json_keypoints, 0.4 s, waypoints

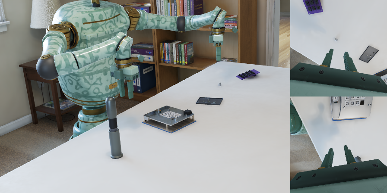R 451 -235 924, -1 0 -100, 100 -2 -1, 33. L 515 418 920, 0 0 -100, 48 -88 0, 34. Base. Camera 1505 -1416 1476, -59 73 -34, 79 61 -8
{"right": {"points": [451.5, -235.8, 1043.8, 423.9, -235.1, 924.0, 477.4, -235.9, 923.6]}, "left": {"points": [515.2, 419.0, 1040.0, 528.4, 394.7, 920.1, 502.3, 442.1, 919.9]}, "base": [0.0, 0.0, 0.000]}

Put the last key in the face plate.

{"right": {"points": [451.5, -237.7, 1043.3, 423.9, -236.7, 923.5, 477.4, -237.5, 923.2]}, "left": {"points": [515.2, 417.1, 1040.8, 528.4, 393.1, 920.9, 502.2, 440.5, 920.8]}, "base": [-0.2, 10.0, -0.002]}
